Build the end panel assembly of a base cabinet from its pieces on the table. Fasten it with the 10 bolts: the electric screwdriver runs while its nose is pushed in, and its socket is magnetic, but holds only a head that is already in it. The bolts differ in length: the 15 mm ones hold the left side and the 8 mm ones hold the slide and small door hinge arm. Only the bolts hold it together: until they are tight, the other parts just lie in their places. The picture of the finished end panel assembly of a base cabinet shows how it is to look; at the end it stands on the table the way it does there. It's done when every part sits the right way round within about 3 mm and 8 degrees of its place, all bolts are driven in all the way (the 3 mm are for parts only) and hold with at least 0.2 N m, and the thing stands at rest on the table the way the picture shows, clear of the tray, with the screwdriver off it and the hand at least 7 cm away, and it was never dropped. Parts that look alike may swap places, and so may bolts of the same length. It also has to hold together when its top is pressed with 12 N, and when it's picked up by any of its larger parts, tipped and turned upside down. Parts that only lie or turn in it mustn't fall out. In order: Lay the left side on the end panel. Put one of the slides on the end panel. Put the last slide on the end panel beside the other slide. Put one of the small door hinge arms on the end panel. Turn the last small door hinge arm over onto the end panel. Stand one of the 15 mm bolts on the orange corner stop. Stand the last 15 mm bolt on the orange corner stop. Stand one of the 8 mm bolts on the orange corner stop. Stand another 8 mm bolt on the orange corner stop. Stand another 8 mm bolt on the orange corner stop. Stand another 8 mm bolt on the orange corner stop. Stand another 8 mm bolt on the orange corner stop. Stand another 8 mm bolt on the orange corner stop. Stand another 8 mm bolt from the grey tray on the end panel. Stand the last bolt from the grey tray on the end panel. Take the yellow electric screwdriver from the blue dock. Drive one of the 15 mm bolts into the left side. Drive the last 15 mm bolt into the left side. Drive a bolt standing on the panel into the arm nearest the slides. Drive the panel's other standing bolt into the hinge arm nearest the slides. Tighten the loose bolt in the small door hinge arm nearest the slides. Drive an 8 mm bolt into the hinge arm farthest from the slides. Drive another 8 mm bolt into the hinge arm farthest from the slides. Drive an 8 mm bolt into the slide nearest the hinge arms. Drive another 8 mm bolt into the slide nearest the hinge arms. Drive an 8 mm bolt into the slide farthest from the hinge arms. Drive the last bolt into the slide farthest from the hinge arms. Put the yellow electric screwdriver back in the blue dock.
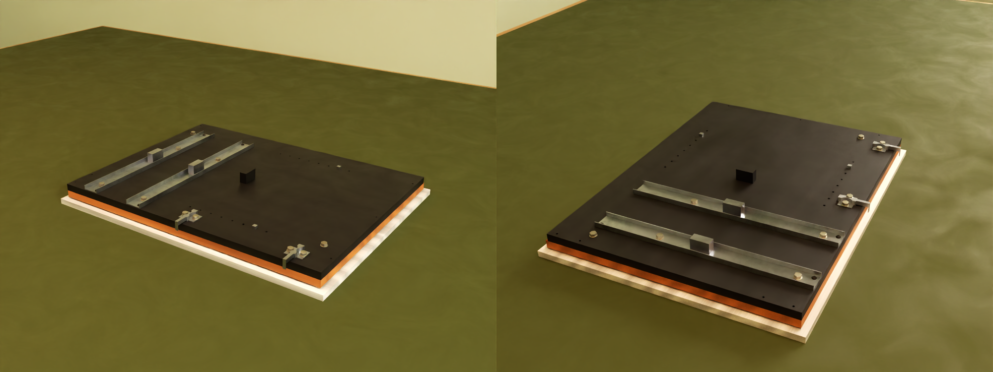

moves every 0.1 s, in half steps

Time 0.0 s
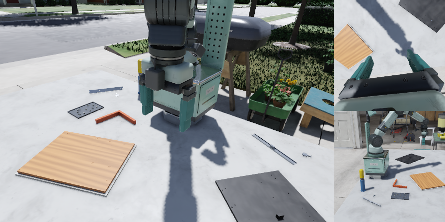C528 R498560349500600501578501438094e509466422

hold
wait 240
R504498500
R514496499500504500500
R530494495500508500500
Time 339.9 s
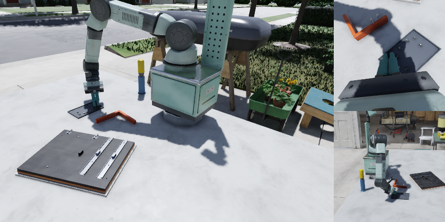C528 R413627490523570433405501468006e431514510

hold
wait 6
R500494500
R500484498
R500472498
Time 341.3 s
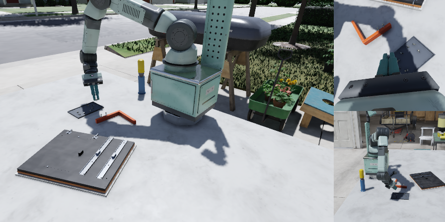C528 R414616489526578442406506465006e434502504

R517474483546486498500
R521484477556486502500
R525490471560488509500
R532496465555490518500
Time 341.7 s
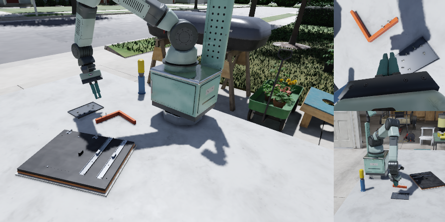C528 R419613483526595480409517461006e438488479

R540500458547492532500
R546502454536492542500
R550504454528490545500
R546506460524484543500
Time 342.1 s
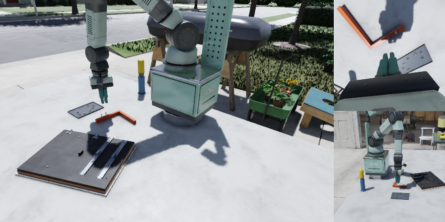C528 R429614474496600506409499458006e448477464

R540504462528476539500
R531502467533470529500
R525506475537468520500
R519512485535470516500
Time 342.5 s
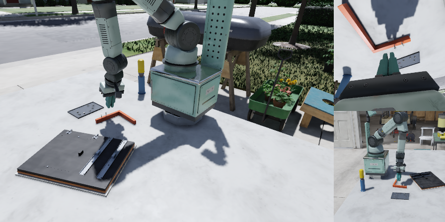C528 R436615467473593526422495437006e452478451

R512516491530478511500
R506520494520486507500
R504526496512492505500
R504528500
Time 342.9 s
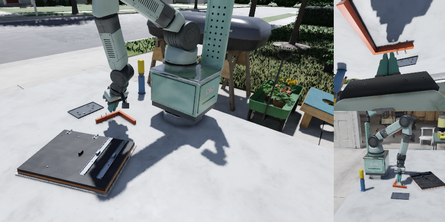C528 R437620466466587535429500430006e454487436

R502528502
R500522502
R500516500
R500508500
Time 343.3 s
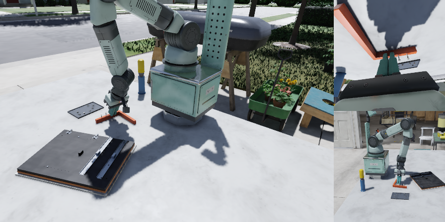C528 R437624467466587535429500430006e450492435

hold
hold
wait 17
R498502498
R496504498502500502500
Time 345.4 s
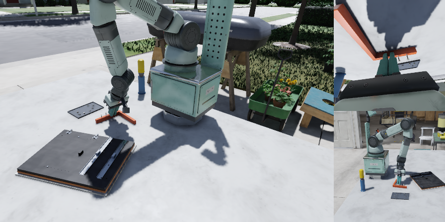C528 R437624467466587535429500430006e450493435

R496506500
hold
R500502500
R500502500
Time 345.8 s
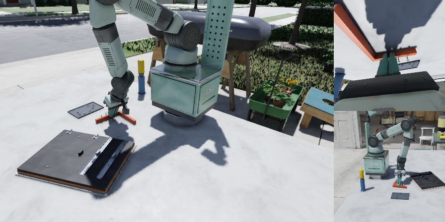C528 R437625467465587536429500430006e450494434

R500504500
hold
R500500500
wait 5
R500500500500500500507
hold
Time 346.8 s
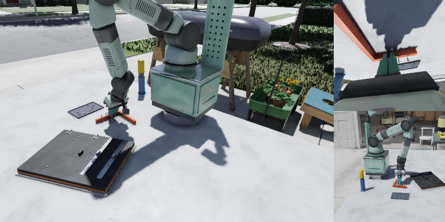C528 R437625467465587536429500430010e450494434

hold
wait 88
R500498500
R500492500
R502486500
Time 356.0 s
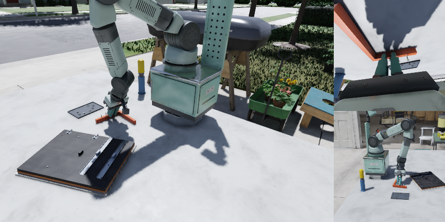C528 R437625467465587536429500430013e450494434

R502480500
R498470502494500498500
R494464506488502493500
R489466512479502487500
